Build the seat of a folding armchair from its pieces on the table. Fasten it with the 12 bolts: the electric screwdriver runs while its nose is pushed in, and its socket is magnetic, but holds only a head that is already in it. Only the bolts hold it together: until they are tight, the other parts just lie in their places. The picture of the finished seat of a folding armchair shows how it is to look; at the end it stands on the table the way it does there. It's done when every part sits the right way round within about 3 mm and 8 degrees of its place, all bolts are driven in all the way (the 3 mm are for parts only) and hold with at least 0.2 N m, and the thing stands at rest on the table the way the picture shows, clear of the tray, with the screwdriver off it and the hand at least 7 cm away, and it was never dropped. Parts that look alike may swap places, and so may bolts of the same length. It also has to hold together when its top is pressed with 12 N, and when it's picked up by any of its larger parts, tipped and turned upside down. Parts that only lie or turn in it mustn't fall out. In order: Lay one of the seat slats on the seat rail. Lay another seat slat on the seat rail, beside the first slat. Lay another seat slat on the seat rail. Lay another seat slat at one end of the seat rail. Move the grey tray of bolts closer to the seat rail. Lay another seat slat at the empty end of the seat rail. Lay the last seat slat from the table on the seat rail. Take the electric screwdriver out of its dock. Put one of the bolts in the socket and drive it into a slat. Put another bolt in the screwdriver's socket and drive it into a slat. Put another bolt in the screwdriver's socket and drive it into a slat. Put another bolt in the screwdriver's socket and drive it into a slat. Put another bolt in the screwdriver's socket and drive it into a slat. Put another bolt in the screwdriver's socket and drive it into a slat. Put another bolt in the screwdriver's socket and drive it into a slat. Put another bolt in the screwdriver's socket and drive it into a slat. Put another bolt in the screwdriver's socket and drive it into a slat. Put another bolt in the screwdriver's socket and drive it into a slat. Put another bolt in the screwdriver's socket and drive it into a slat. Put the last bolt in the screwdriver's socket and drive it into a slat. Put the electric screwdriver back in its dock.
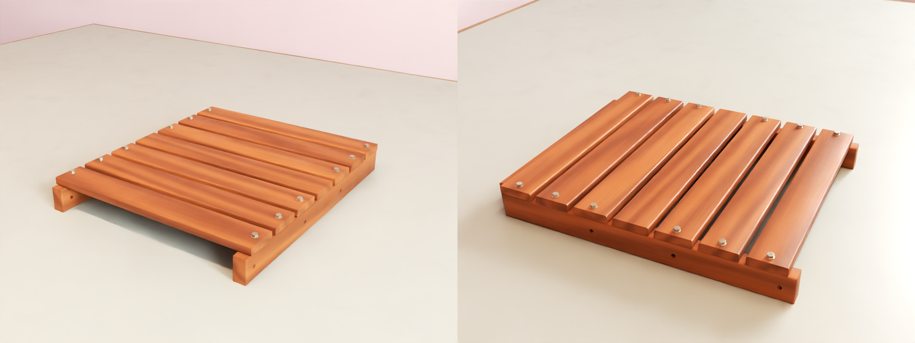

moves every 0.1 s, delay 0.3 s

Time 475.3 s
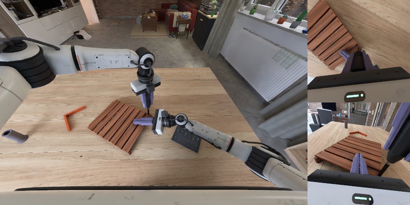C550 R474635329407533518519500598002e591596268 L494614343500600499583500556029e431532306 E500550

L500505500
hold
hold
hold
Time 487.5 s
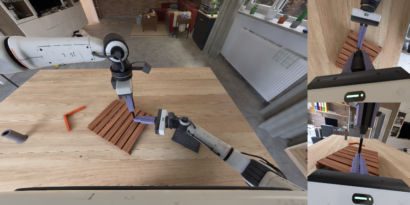C550 R475626329403512519519500598001e588603258 L476600328499600500517500402029e407527298 E500550

L500502499500493499500
L500502500500495499500
hold
L501502499500499500500
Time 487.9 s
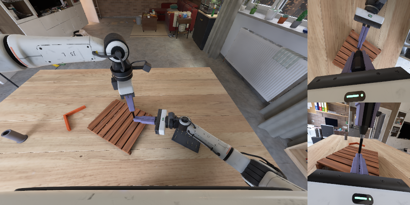C550 R475626329403512519519500598001e588603258 L476600328499600500527500404029e408525298 E500550

hold
hold
hold
hold
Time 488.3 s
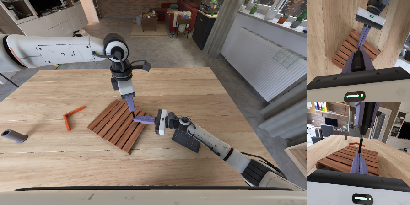C550 R475626329403512519519500598001e588603258 L476600328499600500531500405029e408526298 E500550

hold
hold
hold
L500502499500497500500
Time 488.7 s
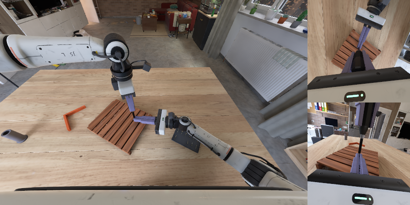C550 R475626329403512519519500598001e588603258 L476600328499600500531501405029e408525298 E500550

L500502499500481500500
L500502500500463499500
L500501500500455499500
L500501500500454499500
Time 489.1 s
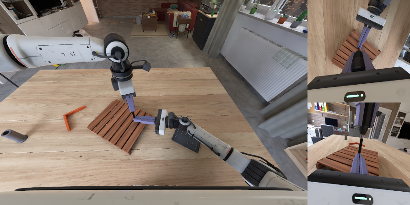C550 R475626329403512519519500598001e588603258 L476600327499600500536501407029e408525298 E500550

L500501500500455500500e501495500
L500501500500455500500
L500501500500454500500
L499501499500454499500
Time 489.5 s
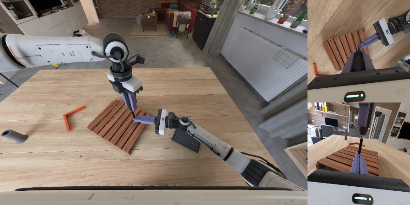C550 R475626329403512519519500598001e588603258 L476600328499600500582501442029e408525298 E500550

L499501499500455499500
L499501499500455500500e501495499
L500501499499457500500
L500501499500462500500
